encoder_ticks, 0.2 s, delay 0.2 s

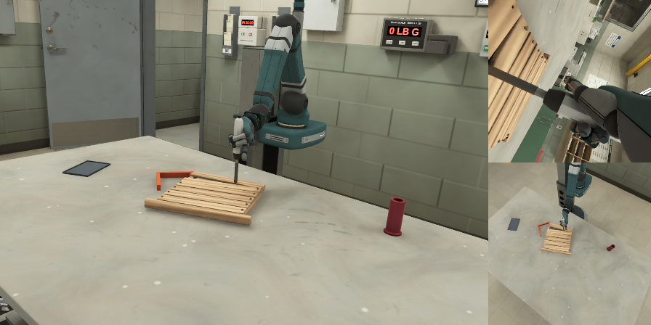R joints 78 24 129 -51 -73, 157 -583 157, -41 -85 -33, 88 -46 10, 0, tips 65 96 79, 22 32 68, 4 34 59. Torso joints 508. Base. Camera 977 -1580 501, -57 77 -29, 79 60 6
2935,2318,3513,1467,1212,0,65,96,79,22,32,68,4,34,59,508,0,0,2048

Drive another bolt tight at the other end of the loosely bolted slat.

2893,2306,3530,1463,1217,0,64,95,79,22,34,63,5,38,54,508,0,0,2048
